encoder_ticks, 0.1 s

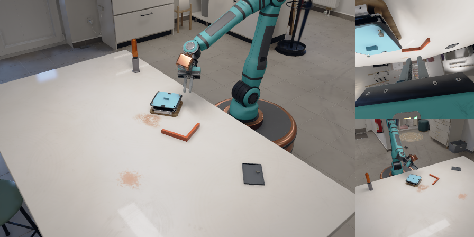R joints -13 -15 134 69 46 -99, 520 257 874, 33 76 -57, -92 39 0, 15. Base. Camera 948 1628 1691, -22 -79 -57, -96 27 0
1902,1881,3568,2830,2567,922,15,0,0,2048

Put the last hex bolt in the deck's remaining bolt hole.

1774,1888,3520,2595,2483,1213,15,0,0,2048
